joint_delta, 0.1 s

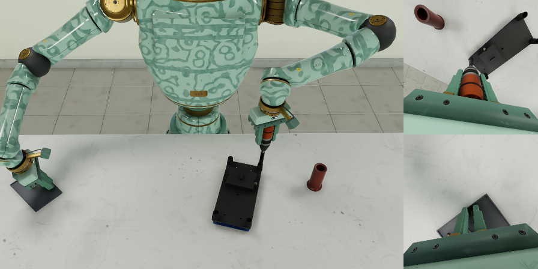R joints 41 60 -46 65 119 -99 -90, 420 -479 778, -14 31 -94, 92 39 -1, 13. L joints 110 48 -117 128 110 -85 122, 377 198 935, 0 0 -100, 33 -94 0, 37. Torso joints 322. Base. Camera 1160 -12 1772, -69 2 -72, 1 100 1

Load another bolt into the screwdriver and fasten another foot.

R496501502502497508495487 L501500501499503499499463 B500500500
